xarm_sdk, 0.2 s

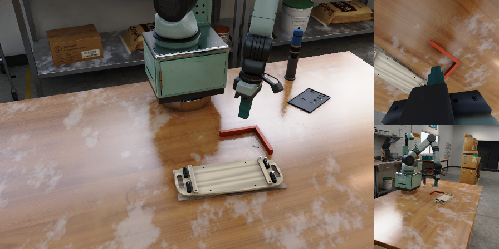R 302 98 867, -1 -8 -100, -68 73 -5, 0. Camera 1178 -361 1541, -77 24 -59, 30 95 0
arm.set_servo_cartesian([302.4, 98.4, 867.0, -177.3, -3.6, -137.3])
arm.set_gripper_position(0)

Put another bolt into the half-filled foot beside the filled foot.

arm.set_servo_cartesian([319.5, 109.4, 839.0, -178.7, -2.1, -134.2])
arm.set_gripper_position(118)
